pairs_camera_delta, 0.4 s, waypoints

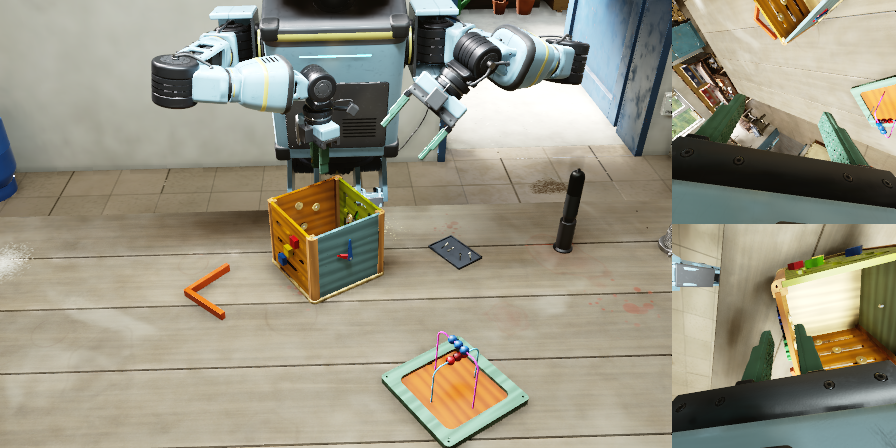R -38 -140 1642, 2 82 57, 54 47 -70, 26. L 137 -171 1361, -64 74 20, 74 67 -7, 87. Base. Camera 1049, -2 -82 -57

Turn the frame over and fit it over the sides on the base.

R: position x=-1 y=-15 z=-11 rotation rx=+0.1 ry=-0.1 rz=+0.1 | L: position x=+0 y=+0 z=+0 | base forward=+0 left=+0 turn_left=+0.0
